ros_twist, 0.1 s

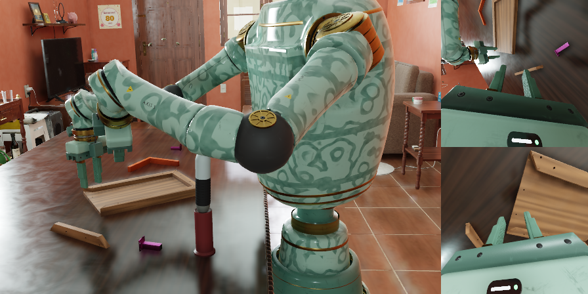R 565 -248 77, -1 1 -100, -74 -67 0, 40. L 495 55 242, -1 -71 -71, 0 71 -71, 35. Base. Camera 532 1007 483, -26 -93 -26, -96 27 -3

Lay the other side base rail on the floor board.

right_twist: {linear: {x: 0.001, y: 0.004, z: 0.000}, angular: {x: 0.00, y: 0.00, z: 0.00}}
right_gripper: {position: 0.040}
left_twist: {linear: {x: 0.000, y: 0.000, z: 0.000}, angular: {x: 0.00, y: 0.00, z: 0.00}}
left_gripper: {position: 0.035}
cmd_vel: {linear: {x: 0.096, y: 0.260}, angular: {z: 0.00}}
